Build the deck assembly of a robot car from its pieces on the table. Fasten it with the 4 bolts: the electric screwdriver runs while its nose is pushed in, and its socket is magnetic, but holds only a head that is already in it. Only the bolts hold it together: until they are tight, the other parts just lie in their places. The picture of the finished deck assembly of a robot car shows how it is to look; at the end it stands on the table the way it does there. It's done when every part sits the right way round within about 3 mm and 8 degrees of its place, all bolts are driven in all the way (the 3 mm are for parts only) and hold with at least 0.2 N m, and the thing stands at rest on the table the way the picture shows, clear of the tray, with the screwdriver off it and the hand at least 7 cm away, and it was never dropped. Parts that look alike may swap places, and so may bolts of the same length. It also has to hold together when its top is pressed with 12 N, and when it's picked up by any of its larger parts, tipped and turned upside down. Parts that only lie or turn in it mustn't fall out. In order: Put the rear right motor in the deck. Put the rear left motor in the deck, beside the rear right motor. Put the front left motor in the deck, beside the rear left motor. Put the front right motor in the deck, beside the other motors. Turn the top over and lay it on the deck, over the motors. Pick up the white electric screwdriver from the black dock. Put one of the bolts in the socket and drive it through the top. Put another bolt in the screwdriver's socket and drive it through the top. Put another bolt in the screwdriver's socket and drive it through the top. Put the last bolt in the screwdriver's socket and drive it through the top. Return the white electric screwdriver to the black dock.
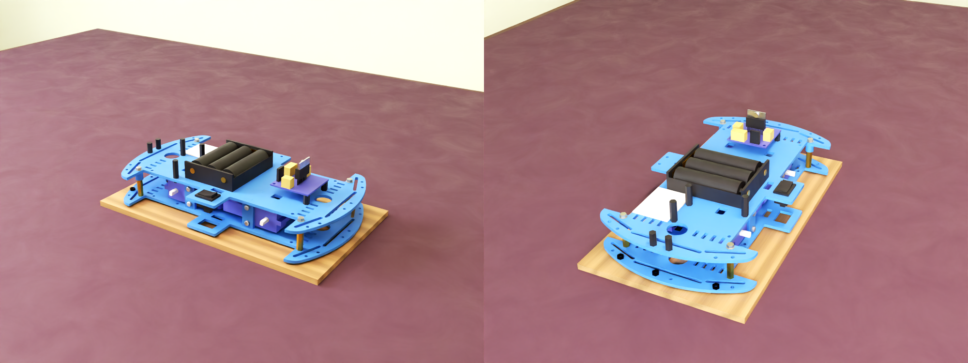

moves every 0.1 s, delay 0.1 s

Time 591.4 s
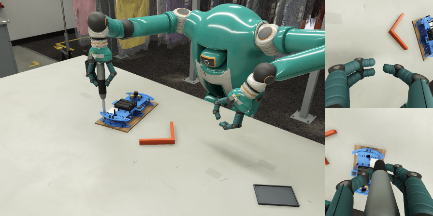C528 R441616526498600498403498523020t500482644i512521646m488518645e455581597 L551637485447584512449457575014t500517629i512485631m488485631e652569492

R499501501e498492503
R499495501e499487502
R499489502e499484502 L500500500
R499485505e498482505
R495482516500502500500e493481516
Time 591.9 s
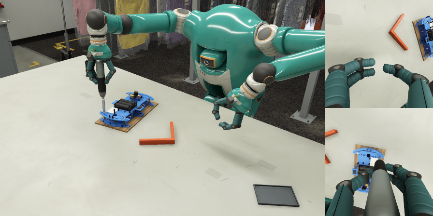C528 R441613527499600500403499523020t500482644i512521646m488518645e454576598 L551637485447584512449457574014t500517629i512485631m488485631e652569492

R491482528500503500500e488481529
R487490541500504499500
R485495546500505499500e484492546
R485496545501505499500e488489545
R487496540501504500500
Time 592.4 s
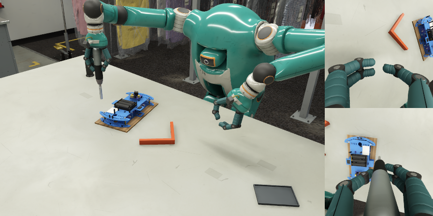C528 R434606546499600499405499530020t500482644i512521646m488518645e447569614 L550637485447584512449457575014t500517629i512485631m488485631e652568492

R488500536501504499500
R488495533500504500500
R487497537500504500500
R486497540500504500500
R487497537501504499500
